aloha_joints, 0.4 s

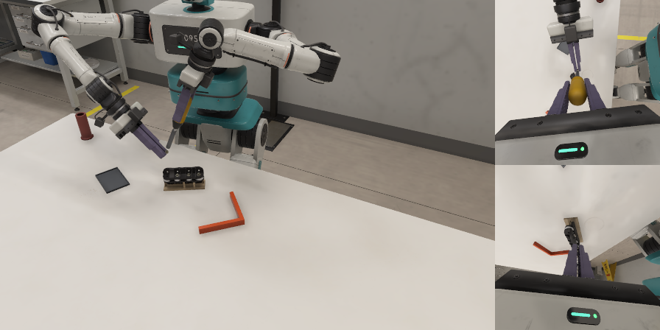R joints 110 37 -129 111 -44 28 125, 407 -14 112, -4 65 -76, -100 -6 0, 4. L joints 95 44 -73 113 -72 83 -15, 403 68 262, 3 -42 -91, -100 -6 0, 36. Torso joints 314. Base. Camera 1291 561 799, -77 -25 -59, -30 95 -2
[1.652, 0.761, -1.271, 1.968, -1.261, 1.451, -0.256, 0.28, 1.928, 0.638, -2.250, 1.938, -0.775, 0.483, 2.173, 0.03, 0.314, 0.000, 0.000, 0.000]

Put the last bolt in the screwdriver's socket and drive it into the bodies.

[1.653, 0.763, -1.269, 1.968, -1.260, 1.451, -0.256, 0.00, 1.951, 0.628, -2.231, 1.937, -0.757, 0.504, 2.187, 0.00, 0.314, 0.000, 0.000, 0.000]
